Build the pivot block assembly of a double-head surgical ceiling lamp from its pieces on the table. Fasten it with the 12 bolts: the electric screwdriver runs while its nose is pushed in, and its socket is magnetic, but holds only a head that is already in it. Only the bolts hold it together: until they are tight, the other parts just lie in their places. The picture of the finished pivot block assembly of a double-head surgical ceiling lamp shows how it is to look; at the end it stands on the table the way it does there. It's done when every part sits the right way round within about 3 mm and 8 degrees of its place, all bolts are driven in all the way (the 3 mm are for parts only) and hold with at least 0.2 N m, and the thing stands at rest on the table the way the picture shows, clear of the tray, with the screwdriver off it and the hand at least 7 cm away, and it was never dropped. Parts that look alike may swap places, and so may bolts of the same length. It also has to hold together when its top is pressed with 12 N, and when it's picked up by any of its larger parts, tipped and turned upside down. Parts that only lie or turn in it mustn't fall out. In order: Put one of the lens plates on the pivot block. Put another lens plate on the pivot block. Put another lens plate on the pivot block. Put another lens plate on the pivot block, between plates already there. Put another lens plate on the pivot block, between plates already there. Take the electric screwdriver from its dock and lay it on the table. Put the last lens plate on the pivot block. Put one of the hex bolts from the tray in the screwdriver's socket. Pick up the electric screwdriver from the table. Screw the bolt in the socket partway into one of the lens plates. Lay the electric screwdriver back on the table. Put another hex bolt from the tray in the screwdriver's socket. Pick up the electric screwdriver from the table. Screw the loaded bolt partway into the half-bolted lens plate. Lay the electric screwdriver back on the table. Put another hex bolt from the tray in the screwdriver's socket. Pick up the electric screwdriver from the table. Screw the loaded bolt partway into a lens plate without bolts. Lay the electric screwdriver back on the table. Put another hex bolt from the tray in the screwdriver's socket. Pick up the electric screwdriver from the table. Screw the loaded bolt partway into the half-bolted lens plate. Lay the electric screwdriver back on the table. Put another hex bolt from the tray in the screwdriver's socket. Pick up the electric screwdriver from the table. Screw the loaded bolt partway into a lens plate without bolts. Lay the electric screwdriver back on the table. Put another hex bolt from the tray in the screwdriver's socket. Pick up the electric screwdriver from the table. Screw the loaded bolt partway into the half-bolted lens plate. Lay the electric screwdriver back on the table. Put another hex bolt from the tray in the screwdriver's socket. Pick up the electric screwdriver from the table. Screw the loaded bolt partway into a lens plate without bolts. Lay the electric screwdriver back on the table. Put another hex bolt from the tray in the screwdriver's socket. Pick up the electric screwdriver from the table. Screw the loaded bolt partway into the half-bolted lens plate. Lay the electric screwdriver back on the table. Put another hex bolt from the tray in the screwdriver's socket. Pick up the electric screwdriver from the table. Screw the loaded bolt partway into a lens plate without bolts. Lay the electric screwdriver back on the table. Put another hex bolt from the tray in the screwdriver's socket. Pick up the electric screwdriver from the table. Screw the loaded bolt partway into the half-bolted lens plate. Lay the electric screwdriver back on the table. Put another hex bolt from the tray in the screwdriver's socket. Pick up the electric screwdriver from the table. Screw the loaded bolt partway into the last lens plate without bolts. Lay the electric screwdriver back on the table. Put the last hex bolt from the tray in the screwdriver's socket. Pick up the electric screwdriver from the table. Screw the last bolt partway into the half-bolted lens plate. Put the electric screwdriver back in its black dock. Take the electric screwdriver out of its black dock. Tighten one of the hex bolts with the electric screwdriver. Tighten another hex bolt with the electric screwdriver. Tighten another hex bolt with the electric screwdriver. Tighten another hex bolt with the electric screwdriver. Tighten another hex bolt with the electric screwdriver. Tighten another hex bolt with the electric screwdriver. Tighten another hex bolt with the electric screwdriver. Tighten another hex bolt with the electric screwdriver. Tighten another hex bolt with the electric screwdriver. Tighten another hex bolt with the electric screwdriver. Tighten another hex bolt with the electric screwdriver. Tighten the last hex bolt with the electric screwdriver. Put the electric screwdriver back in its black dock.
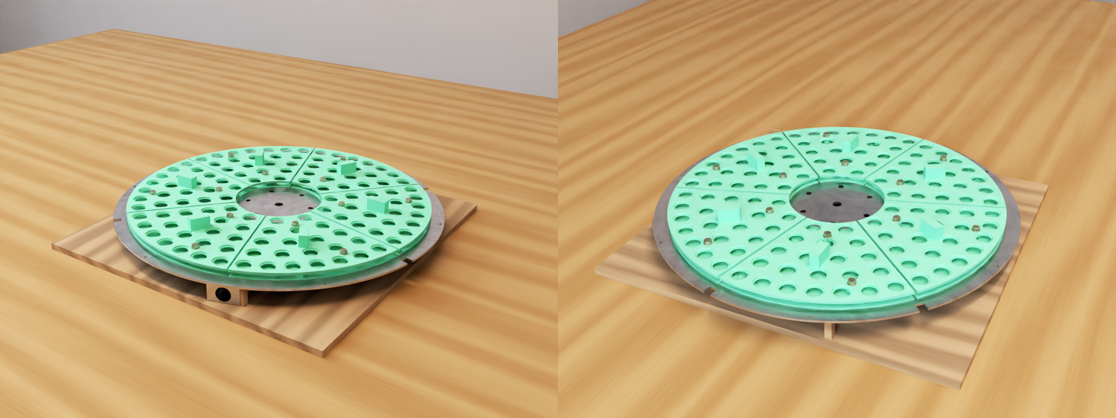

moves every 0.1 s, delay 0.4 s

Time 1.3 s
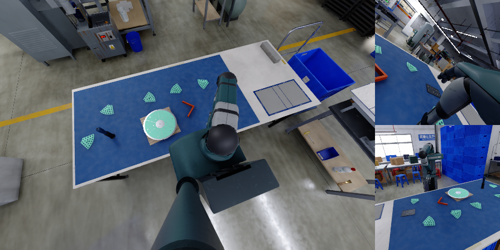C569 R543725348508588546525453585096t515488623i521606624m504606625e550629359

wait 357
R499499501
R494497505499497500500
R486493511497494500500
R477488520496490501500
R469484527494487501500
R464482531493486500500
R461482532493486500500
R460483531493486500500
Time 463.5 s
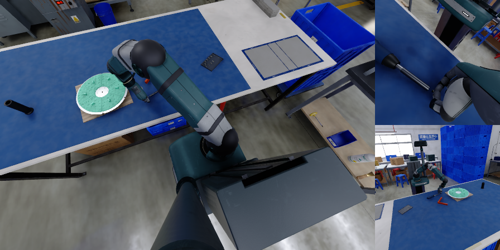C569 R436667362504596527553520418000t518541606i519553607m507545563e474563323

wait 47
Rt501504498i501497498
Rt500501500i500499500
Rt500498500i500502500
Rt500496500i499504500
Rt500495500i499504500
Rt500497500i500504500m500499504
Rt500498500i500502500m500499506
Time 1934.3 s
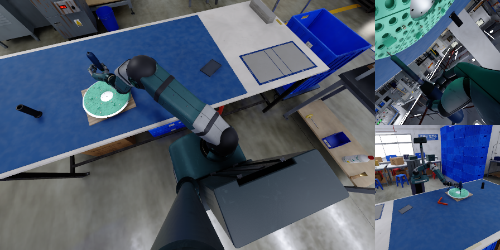C569 R370639400469496595405500469023t516529623i521567625m504567624e466574323

hold
hold
hold
hold
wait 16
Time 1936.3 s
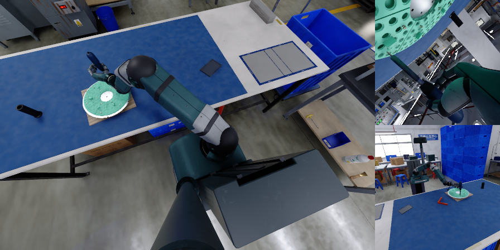C569 R370639400469496595405500469023t516529623i521567625m504567624e466574323

hold
hold
hold
hold
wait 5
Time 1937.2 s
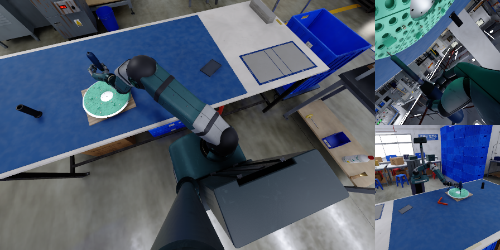C569 R370639400469496595405500469023t516529623i521567625m504567624e466574323

hold
hold
hold
hold
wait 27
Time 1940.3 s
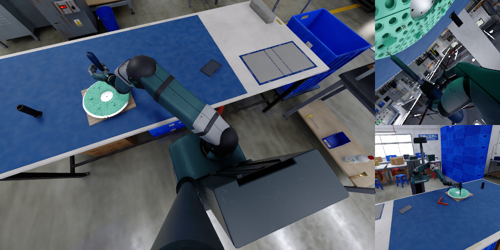C569 R370639400469496595405500469023t516529623i521567625m504567624e466574323

hold
hold
hold
hold
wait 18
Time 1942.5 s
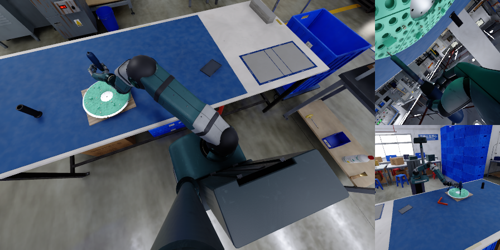C569 R370639400469496595405500469023t516529623i521567625m504567624e466574323

hold
hold
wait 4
Rt502524491
hold
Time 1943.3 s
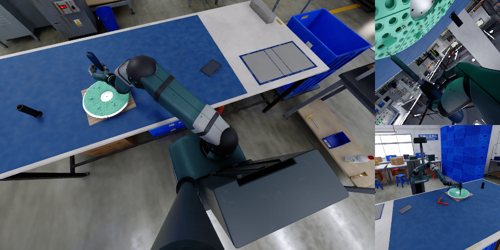C569 R370639400469496595405500469023t516529623i521567625m504567624e466574323

hold
hold
hold
hold
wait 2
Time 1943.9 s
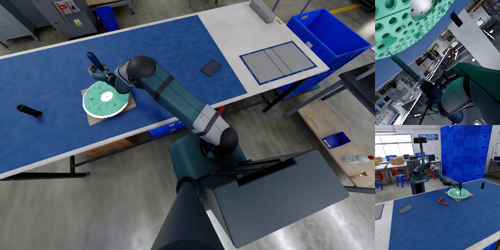C569 R370639400469496595405500469023t516529623i521567625m504567624e466574323

hold
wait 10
Rm501492497
hold
hold
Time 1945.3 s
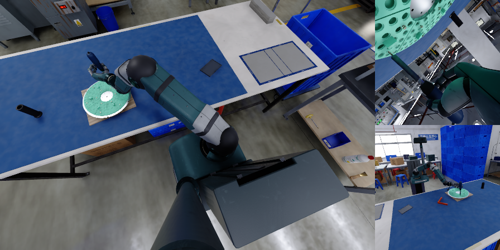C569 R370639400469496595405500469023t516529623i521567625m504567624e466574323

hold
hold
hold
hold
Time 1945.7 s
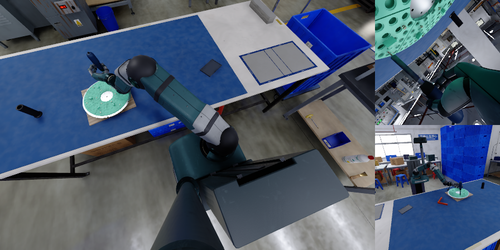C569 R370639400469496595405500469023t516529623i521567625m505567624e466574323

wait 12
R500499501
hold
R500500501
hold
hold
hold
hold
hold
